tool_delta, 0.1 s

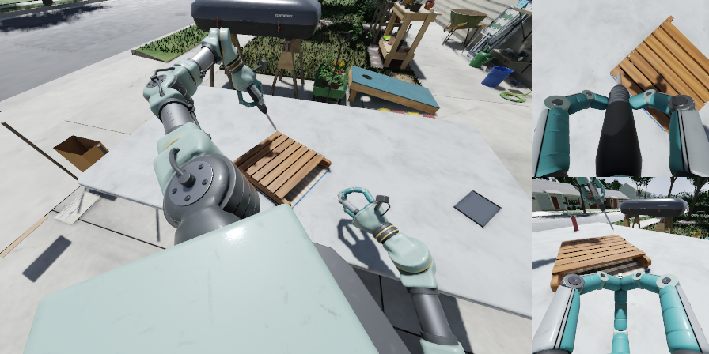R 255 487 334, -40 14 91, 82 50 28, 0, tips 0 -7 133, 7 4 132, -6 4 133. L -29 377 707, 49 87 2, 49 -25 -84, 27, tips 0 21 132, 19 -14 133, -17 -9 132. Base. Head 67 50. Camera 1357, 0 77 63, 100 0 0

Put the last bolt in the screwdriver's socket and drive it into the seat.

R500500499t500503499i493497495m505496496 L498496508501500500485t501483488i481517483m513509491 B500500500
